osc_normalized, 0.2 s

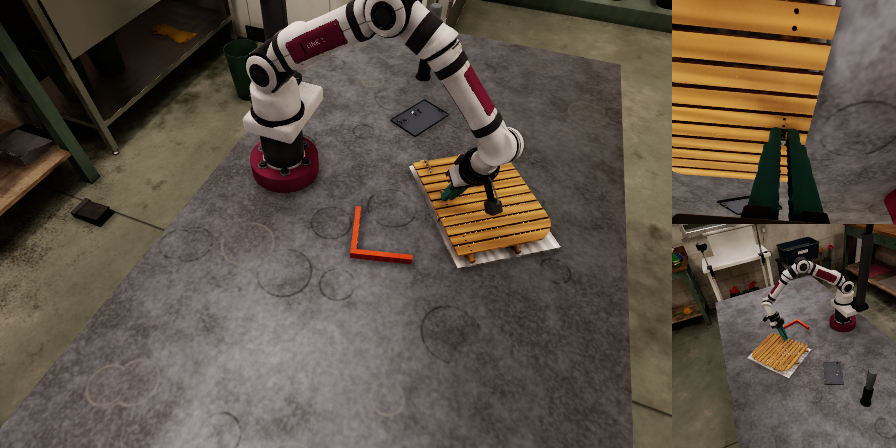R 410 11 60, -22 31 -92, -82 -57 0, 6. Camera 403 -648 745, -23 56 -79, 93 38 0

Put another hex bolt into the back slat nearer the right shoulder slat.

[0.003, 0.001, -0.010, 0.000, 0.000, 0.000, 0.91]
